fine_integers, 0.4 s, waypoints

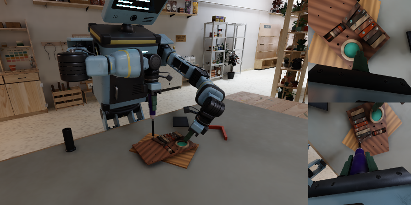R 370 -35 198, 0 0 -100, 98 -18 0, 34. L 490 75 44, -46 -27 -85, -50 86 0, 0. Base. Camera 1022 -445 472, -80 51 -31, 55 83 -3
37015,-3520,19804,-24130,-20117,22,3400,49016,7531,4426,6762,-25056,1942,0,0,0,0

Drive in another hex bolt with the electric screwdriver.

37098,-3511,19833,-24124,-20112,37,2020,48874,7615,3631,6798,-25083,1861,20,-8,-9,0
